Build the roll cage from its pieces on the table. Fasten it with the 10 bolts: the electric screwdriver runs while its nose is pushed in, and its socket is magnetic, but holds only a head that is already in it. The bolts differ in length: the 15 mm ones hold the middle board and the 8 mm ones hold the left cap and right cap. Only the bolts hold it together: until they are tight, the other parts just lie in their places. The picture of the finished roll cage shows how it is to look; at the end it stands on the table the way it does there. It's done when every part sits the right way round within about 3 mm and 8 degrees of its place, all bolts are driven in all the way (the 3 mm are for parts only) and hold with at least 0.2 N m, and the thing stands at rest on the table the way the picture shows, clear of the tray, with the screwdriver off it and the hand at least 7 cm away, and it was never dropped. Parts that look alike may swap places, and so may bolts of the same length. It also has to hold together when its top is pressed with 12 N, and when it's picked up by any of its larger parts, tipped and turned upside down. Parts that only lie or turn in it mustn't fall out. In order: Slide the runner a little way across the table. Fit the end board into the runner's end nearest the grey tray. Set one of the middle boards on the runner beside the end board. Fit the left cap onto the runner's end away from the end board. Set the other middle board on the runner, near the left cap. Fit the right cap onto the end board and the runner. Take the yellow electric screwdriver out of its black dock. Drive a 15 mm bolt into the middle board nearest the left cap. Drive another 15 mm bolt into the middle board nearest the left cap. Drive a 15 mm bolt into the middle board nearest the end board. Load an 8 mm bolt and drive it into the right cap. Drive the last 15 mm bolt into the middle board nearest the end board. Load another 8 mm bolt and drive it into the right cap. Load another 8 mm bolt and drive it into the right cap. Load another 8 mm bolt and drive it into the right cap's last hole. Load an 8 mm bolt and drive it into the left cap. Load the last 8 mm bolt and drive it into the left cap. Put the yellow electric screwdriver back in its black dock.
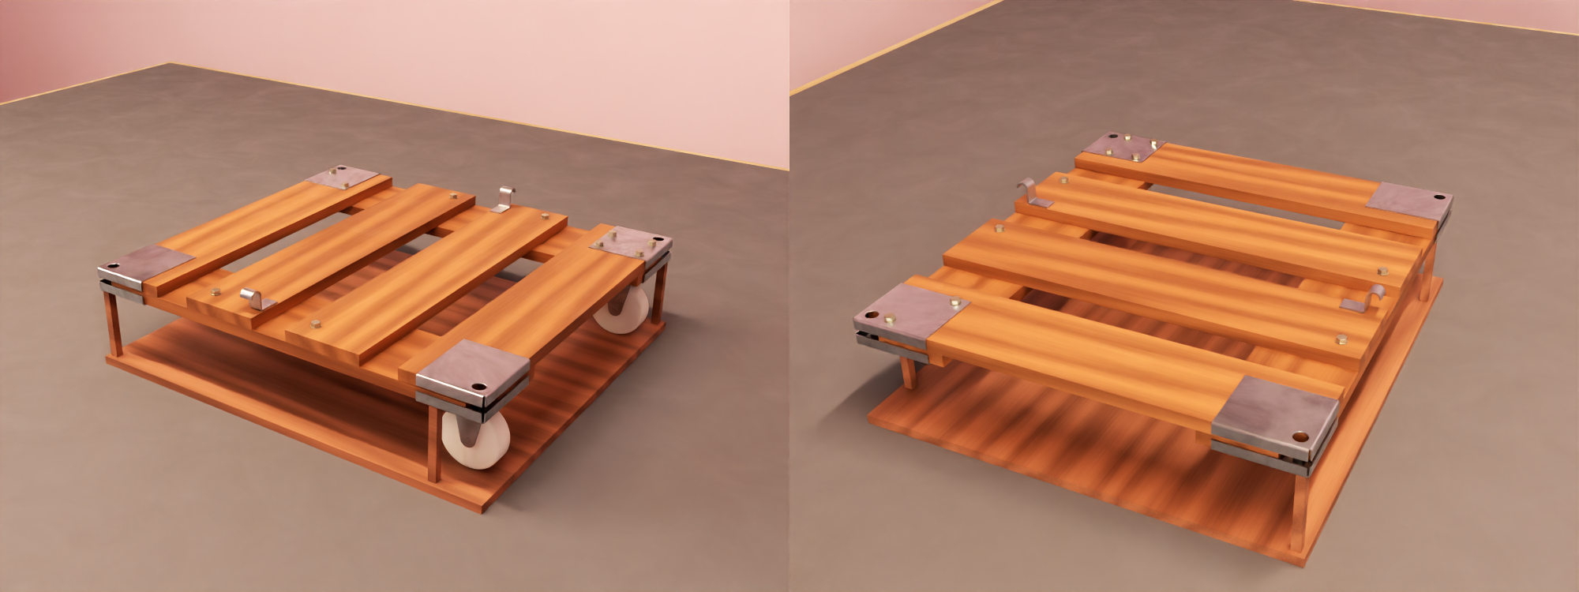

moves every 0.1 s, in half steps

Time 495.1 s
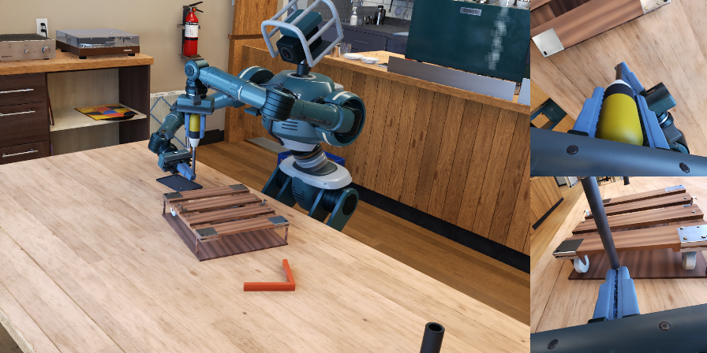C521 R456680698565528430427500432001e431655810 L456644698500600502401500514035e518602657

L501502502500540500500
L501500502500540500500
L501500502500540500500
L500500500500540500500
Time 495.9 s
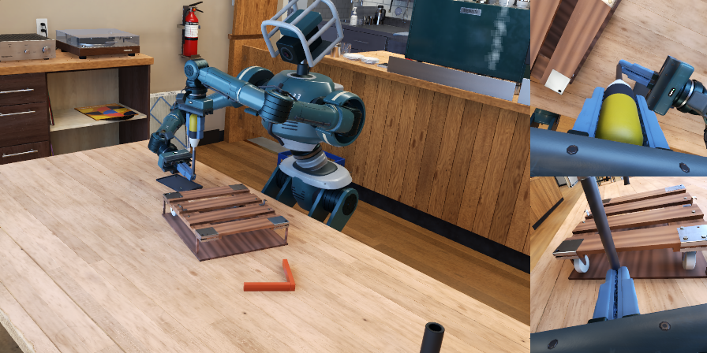C521 R456680698565528430427500432001e431655810 L456644698501600501425500566035e517604657

L501502502500540500500
L500500500502540499500
L500500500502538499500
L500500500502538499500
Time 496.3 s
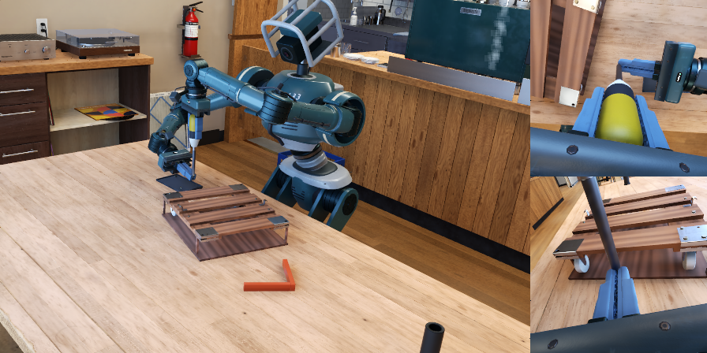C521 R456680698565528430427500432001e431655810 L456644698502600501447500585035e516605658

L501500502500540500500
L501500502501534502500
L501500502501518502500
hold
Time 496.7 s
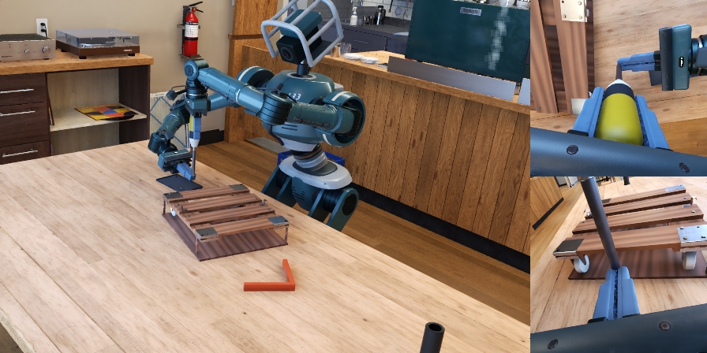C521 R455680698565528430427500432001e431655810 L456644698502600500467501594035e516605658

L500500500502500499500
hold
hold
Le498514499
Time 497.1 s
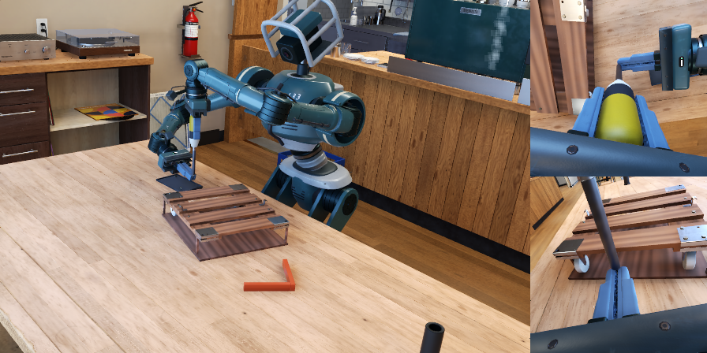C521 R456680698565528430427500432001e431655810 L456644698502600500468501595035e516605658

hold
hold
hold
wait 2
R500498500498500501514
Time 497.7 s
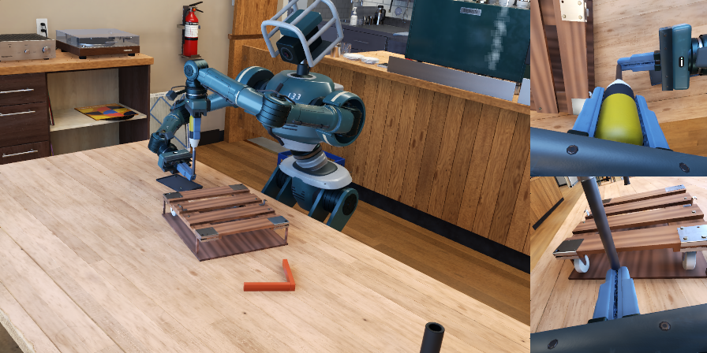C521 R456680698566528430427500432001e431655810 L456644698502600500467501595035e516607658

R500500500498500501508
hold
hold
R500500500
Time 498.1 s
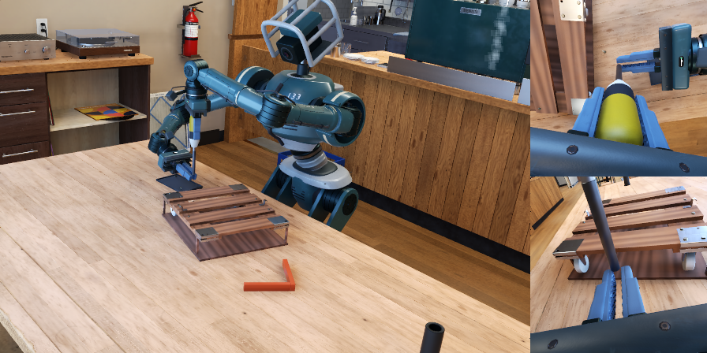C521 R456680698565528430427499432009e431655810 L456645698502600501468500595035e516607658

R499498502
R494496508
R487494514504502499500 L499496496500498500500
R479492523506502498500 L498496492500494500500e505488496
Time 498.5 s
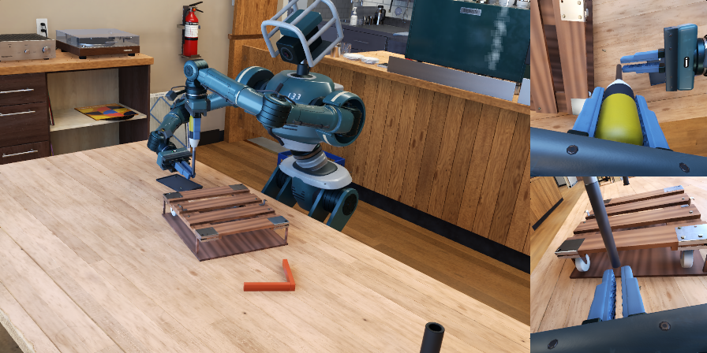C521 R454679700565528430426501432009e431654812 L456644698502600501467500594035e516607658

R476494526517506493500 L493488477500484500500e511474495
R477498528531512485500 L490478459499472502500
R484502523550520477500 L484472436499462502500
R490506517565526473500 L477470419500454500500
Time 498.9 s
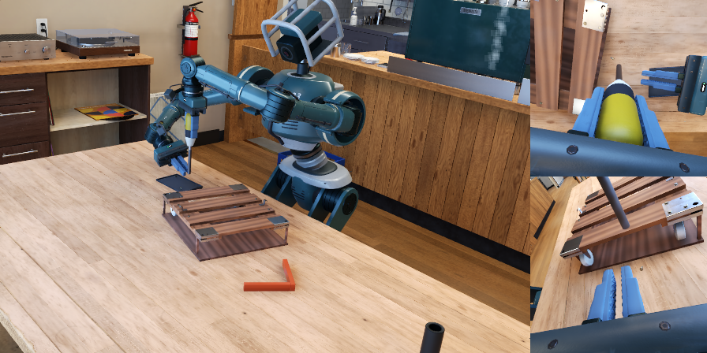C521 R450678705562539432421527445009e430648816 L453640688501600501447500585035e518603656

R496508514572534469500 L474478410500458500500
R496510514572540469500 L473490406499470502500
R496510514571544471500 L474500412499482502500
R495510512568544474500 L478506423
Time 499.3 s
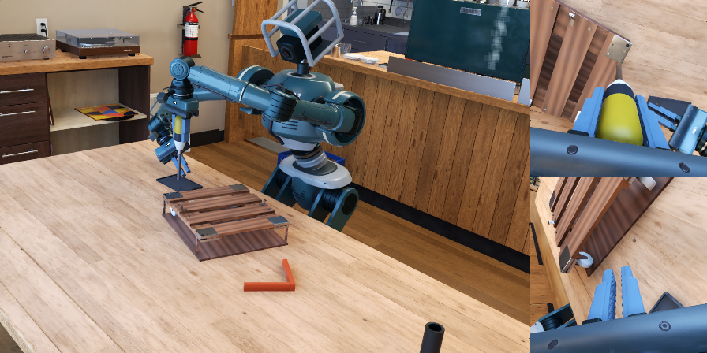C521 R448681708554560441422562492009e427639815 L447639669500600501431499572035e519602655

R497508511564550477500 L483508442
R498508513564556477500 L488506460
R496506516565560479500 L493502477
R494508516563564482500
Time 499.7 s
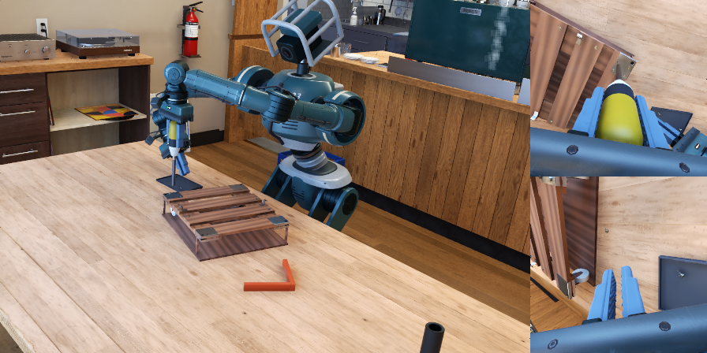C521 R448682711542577453441563550009e425634812 L445640661500600501431500572035e518603656

R494508516558568485500
R496508516555572488500
R496506516552572491500
R496506516548570494500
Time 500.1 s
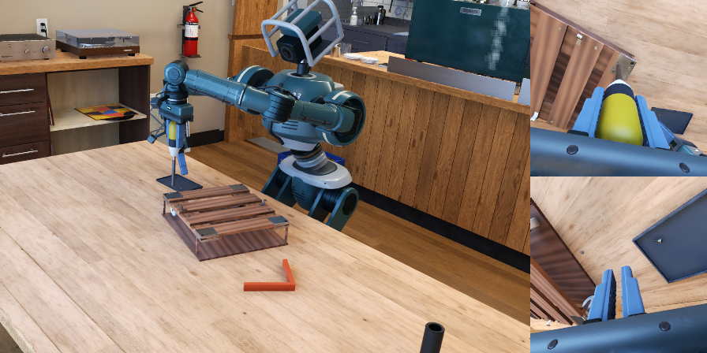C521 R446684714528590467483538591009e423630807 L445640661500600501431500572035e518603656

R494506514545572497500e490478465
R494506514542576502500
R494506516539580505500
R496506516536582508500
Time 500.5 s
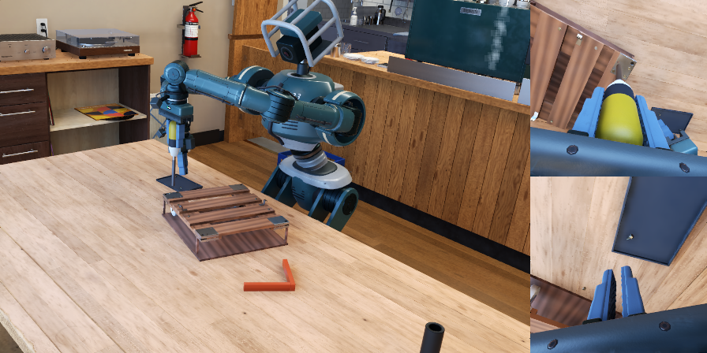C521 R445685717513598484536511593009e421626800 L445640661500600501431500572035e518603656

R496508514532578511500
R495514512527568513500
R495520512520552511500
R498524509512534507500 L500498500
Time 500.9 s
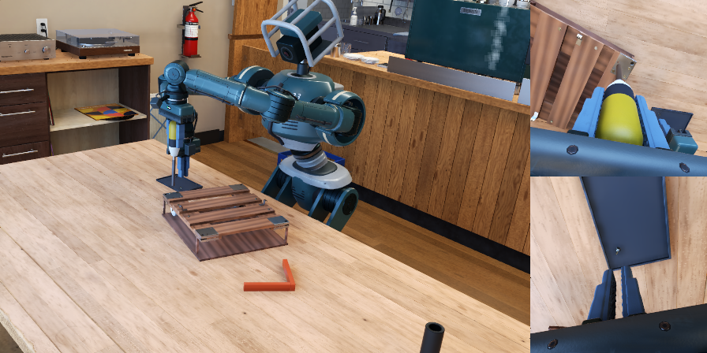C521 R444688720501600498572501569009e420626792 L445640661500600501431500572035e518603656

R501524504505518503500e499502488
R501520502 Le499496504
R501512502500502500500
hold
